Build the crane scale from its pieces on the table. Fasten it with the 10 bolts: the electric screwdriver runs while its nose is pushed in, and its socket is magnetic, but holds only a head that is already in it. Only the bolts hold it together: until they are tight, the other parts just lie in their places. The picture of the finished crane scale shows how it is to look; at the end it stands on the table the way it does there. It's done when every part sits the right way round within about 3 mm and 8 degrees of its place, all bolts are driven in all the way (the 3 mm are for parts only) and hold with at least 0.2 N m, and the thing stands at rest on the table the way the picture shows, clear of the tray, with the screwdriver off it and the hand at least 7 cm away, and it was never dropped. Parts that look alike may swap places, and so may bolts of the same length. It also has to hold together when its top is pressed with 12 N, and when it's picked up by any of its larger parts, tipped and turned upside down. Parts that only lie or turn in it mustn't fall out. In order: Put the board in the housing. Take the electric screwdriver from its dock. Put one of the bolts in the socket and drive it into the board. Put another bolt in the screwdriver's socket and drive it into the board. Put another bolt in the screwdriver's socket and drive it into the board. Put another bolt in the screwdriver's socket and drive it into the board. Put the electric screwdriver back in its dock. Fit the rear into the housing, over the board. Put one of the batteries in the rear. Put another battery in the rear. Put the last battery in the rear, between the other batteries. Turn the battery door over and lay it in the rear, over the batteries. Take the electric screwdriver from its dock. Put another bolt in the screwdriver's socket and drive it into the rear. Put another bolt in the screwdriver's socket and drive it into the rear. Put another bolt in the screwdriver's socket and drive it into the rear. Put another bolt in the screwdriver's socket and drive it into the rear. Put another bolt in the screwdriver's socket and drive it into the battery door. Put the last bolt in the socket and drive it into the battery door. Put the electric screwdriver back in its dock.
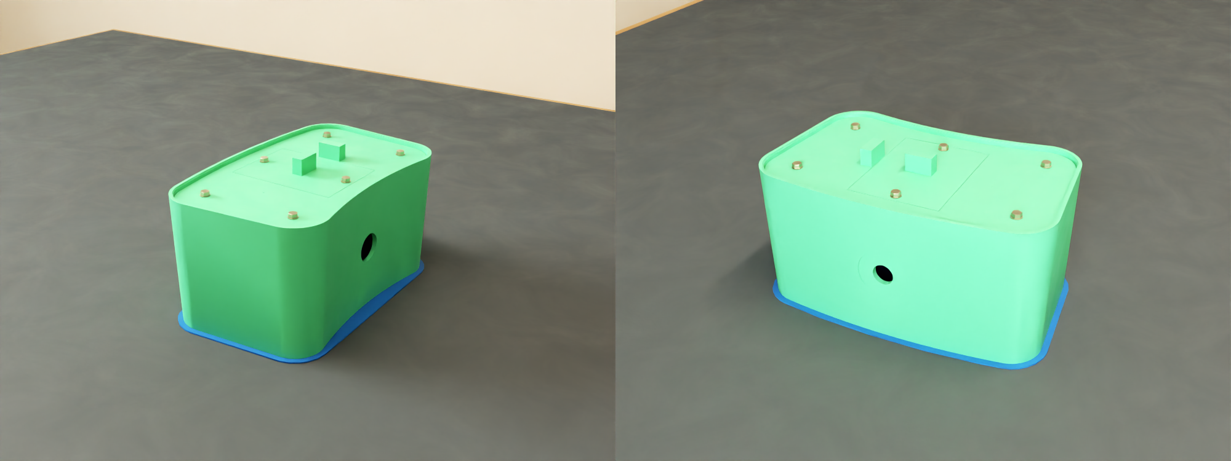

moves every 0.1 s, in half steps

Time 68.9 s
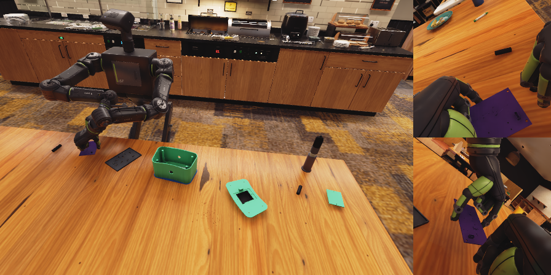C536 R368661475487591460471458414000t521544580i517548624m506544575r490540567l478539560e306618516 L369661452496599516598500519041t516491625i515416625m506455565r490458558l479459552e444631500

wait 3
Lt500493500
hold
L503496502500498500500
L519488500500488500500
L537478496500474500500
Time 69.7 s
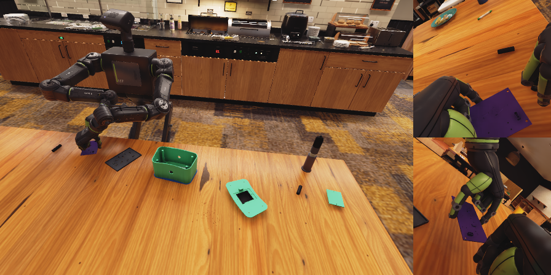C536 R368661476487591460471458414000t521544580i517548624m506544575r490540567l478539560e306618516 L370660452496599516597500523041t516491625i515416625m506455565r490458558l479459552e446631500

L547474495502466501500
L551472496502464501500
L550472495500464500500
L548474494500466500500
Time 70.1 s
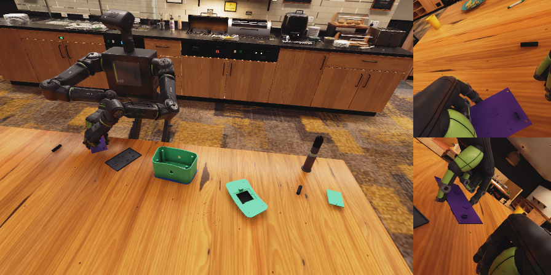C536 R368661476487591460471458414000t521544580i517548624m506544575r490540567l478539560e306618516 L382654450491598515586501551041t516491625i515416625m506455565r490458558l479459552e458633501

L548474494502466501500
L548476494502464501500
L547480495500464500500
L549482496500464500500
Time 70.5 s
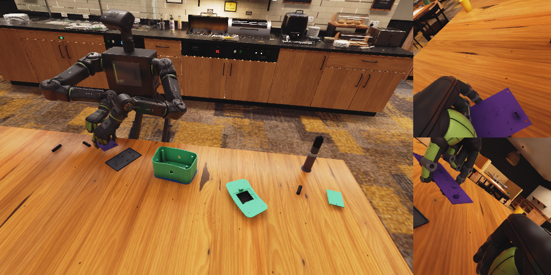C536 R368661476487591460471458414000t521544580i517548624m506544575r490540567l478539560e306618516 L393650448486598512569501573041t516491625i515416625m506455565r490458558l479459552e468633504

L550486495500464500500
L550488495500466500500
L549490496502466501500
L549492496502464501500
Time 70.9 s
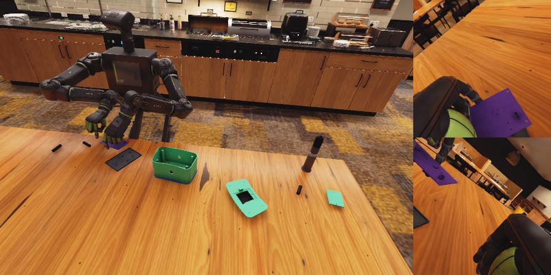C536 R368661476487591460471458414000t521544580i517548624m506544575r490540567l478539560e306618516 L402648447483598509549501587041t516491625i515416625m506455565r490458558l479459552e476634507

L549494496500464500500
L547494495499464502500
L547494495500464500500
L547494495500466500500
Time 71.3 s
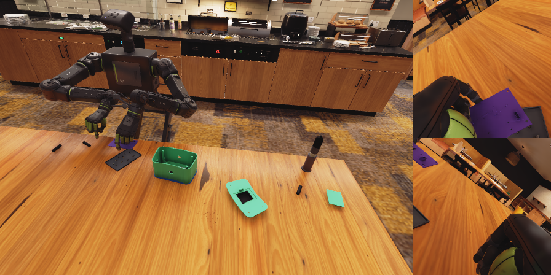C536 R368661476487591460471458414000t521544580i517548624m506544575r490540567l478539560e306618516 L413647445480598504523501597041t516491625i515416625m506455565r490458558l479459552e482634510

L545492494500466500500e522494511
L544494496500464500500
L546492497500464500500
L546492497500464500500
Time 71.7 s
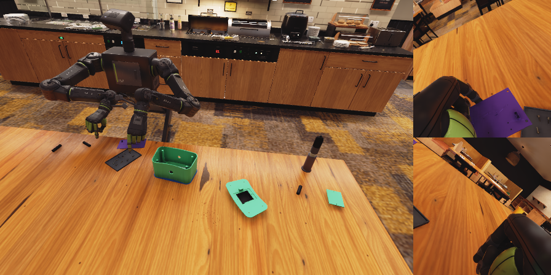C536 R368661476486591460471458414000t521544580i517548624m506544575r490540567l478539560e306618517 L425646443479598497493501600041t516491625i515416625m506455565r490458558l479459552e486634513

L546492497500464500500
L546494497500466500500
L547494495500466500500
L545492494500464500500
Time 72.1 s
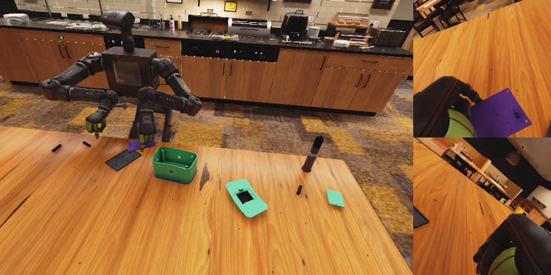C536 R368661476486591460471458414000t521544580i517548624m506544575r490540567l478539560e306618517 L434645442480598492469501595041t516491625i515416625m506455565r490458558l479459552e488633514

L544492496500464500500
L544492496500464500500
L545492494500464500500
L545490494500466500500
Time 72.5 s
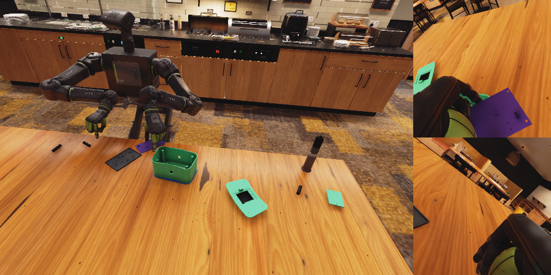C536 R368661476486591460471458414000t521544580i517548624m506544575r490540567l478539560e306618517 L445644440482597487444501583041t516491625i515416625m506455565r490458558l479459552e489633514

L545490494500464500500e504488498
L545490494498464499500
L545490494498464499500
L544492496500464500500
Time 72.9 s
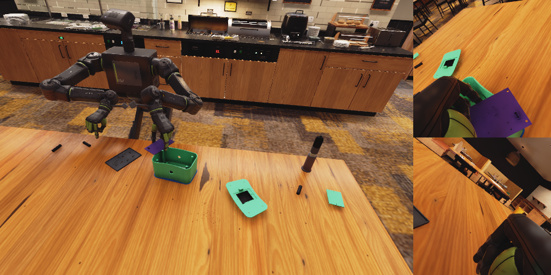C536 R368661476486591460471458414000t521544580i517548624m506544575r490540567l478539560e306618517 L456642438486597482424501565041t516491625i515416625m506455565r490458558l479459552e489631514

L545492494500464500500
L545492494498466499500
L547492495498466499500
L546496497500464500500i500507500
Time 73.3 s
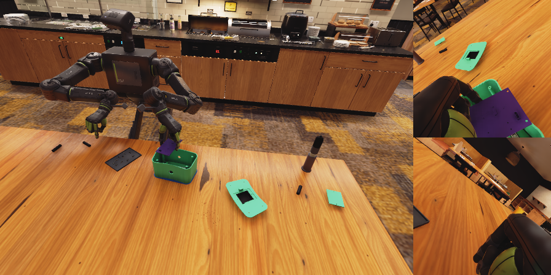C536 R368661476486591460471458414000t521544580i517548624m506544575r490540567l478539560e306618517 L468642436492597478408501539040t516491625i515416625m506455565r490458558l479459552e489629513

L536506498500470500500
L524518498498478499500
L513514501498488499500
hold
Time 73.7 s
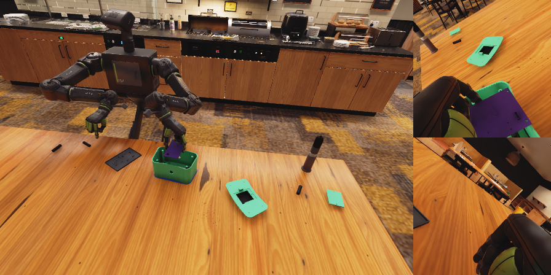C536 R368661475486591460471458414000t521544580i517548624m506544575r490540567l478539560e306618517 L473645435495597476403501526040t516491625i515416625m506455565r490458558l479459552e488630512

hold
hold
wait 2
L499498502500498500500
hold
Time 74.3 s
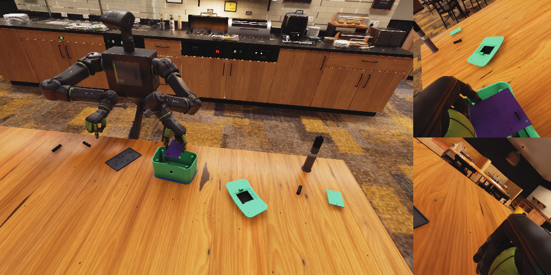C536 R368661476486591460471458414000t521544580i517548624m506544575r490540567l478539560e306618517 L473645435495597476403501525040t516491625i515416625m506455565r490458558l479459552e488630512

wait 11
Lt500493500
hold
L497500501500502500500
L498518496499504502500
L497536494499504502500
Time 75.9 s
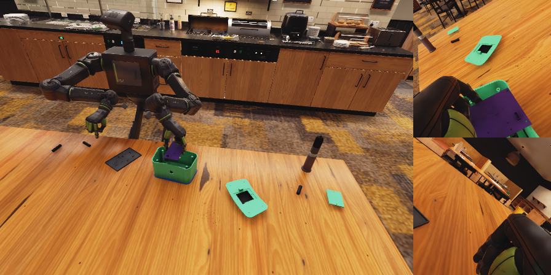C536 R368661476486591460471458414000t521544580i517548624m506544575r490540567l478539560e306618517 L473648434494597476404500527040t515491625i515416625m506455565r490458558l479459552e488631513

L496542495497502501500
L493534496497502501500
L496516500e503504502
L499502502
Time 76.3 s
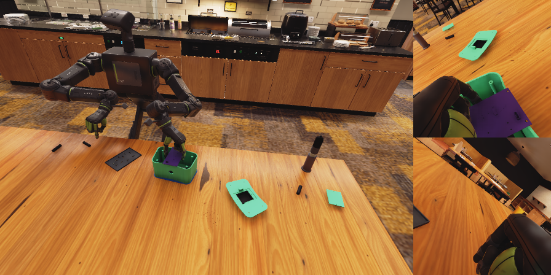C536 R368661476486591460471458414000t521544580i517548624m506544575r490540567l478539560e306618517 L472654433493597476404500528040t515491625i515416625m506455565r490458558l479459552e488634514

L499496502
hold
hold
L498498503
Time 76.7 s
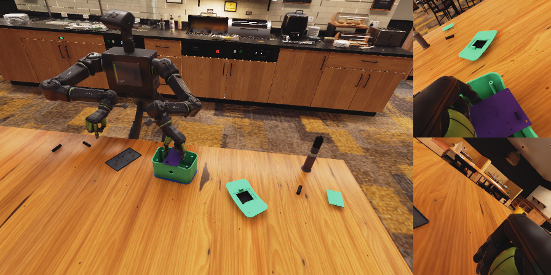C536 R368661476486591460471458414000t521544580i517548624m506544575r490540567l478539560e306618516 L472654433493597476404500528040t515491625i515416625m506455565r490458558l479459552e488634514

L498500503500502500500
L500500504
L500502504
L499504502
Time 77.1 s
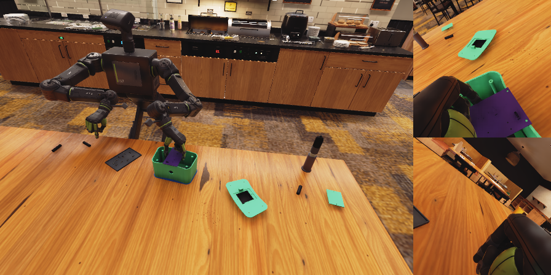C536 R368661476486591460471458414000t521544580i517548624m506544575r490540567l478539560e306618516 L472655434493597476404500528040t515491625i515416626m506455565r490458558l479459552e489635515

L499504502
Li501506500
Lt499493500i501507500
Lt499493499
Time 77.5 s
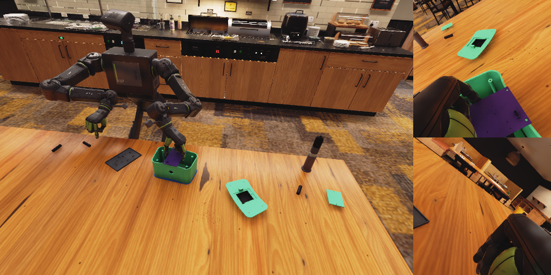C536 R368661476486591460471458414000t521544580i517548624m506544575r490540567l478539560e306618516 L472656434493597476404500528038t515490625i515417626m506455565r490458558l479459552e489635515

hold
Lt500495500i500505500
Lt500499500i500502500
Lt501502501i500499500
Lt500503500i500497500
Lt500505500i500495500
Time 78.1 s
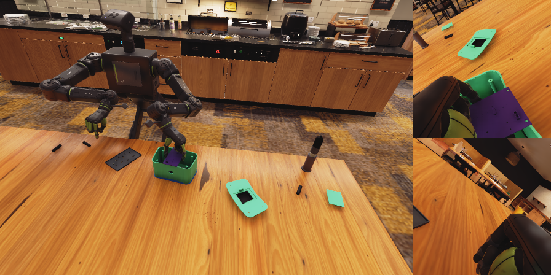C536 R368661476486591460471458414000t521544580i517548624m506544575r490540567l478539560e306618516 L472656434493597476404500528042t515492625i515415626m506455565r490458558l479459552e489635515

Lt500509500i500490500m500501504r500502503l500502502
Lt500507500i500492500m500501507r500503504l501502503
Lm500501507r500501506l500501505
Lm500500505l500500504
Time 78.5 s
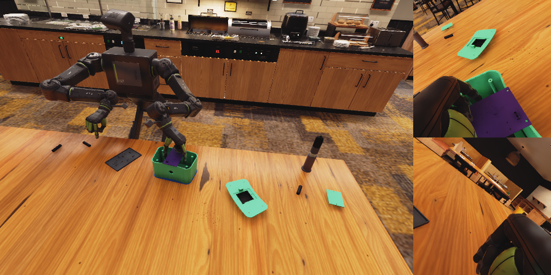C536 R368661476486591460471458414000t521544580i517548624m506544575r490540567l478539560e306618516 L472656434493597476404500528053t515500625i515407626m506457571r490460562l479461555e489635515

Lm500500503r500499503l500500503
Lr500500502
Lm500500501r500500502l500500502
hold
Lr500500501l500500501
hold
L499498502
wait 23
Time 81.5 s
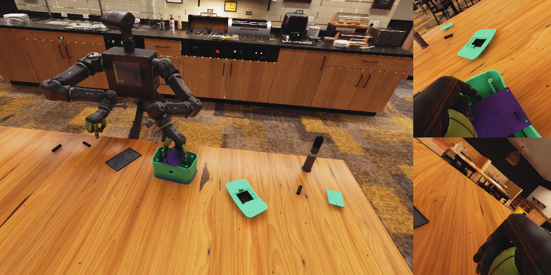C536 R368661476486591460471458414000t521544580i517548624m506544575r490540567l478539560e306618516 L472656434493597476404500528053t515500625i515407626m506457574r490460566l479461560e489635515

L498490503
L500470504
L501452503
L499448502
